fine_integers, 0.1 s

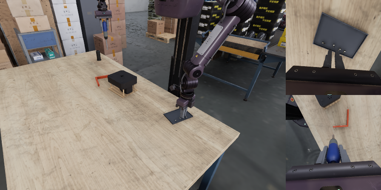R 389 -358 1142, 0 0 -100, 97 -25 0, 30. L 346 393 803, 0 0 -100, -99 -10 0, 8. Base. Camera 962 785 1394, -53 -64 -55, -78 63 1
38950,-35758,114221,-24820,-19233,69,3004,34577,39340,80288,23335,-21017,-25,848,0,0,0

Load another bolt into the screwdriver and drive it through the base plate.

38907,-35745,114308,-24826,-19238,72,0,34523,39319,79895,23380,-20990,-23,924,1,1,1
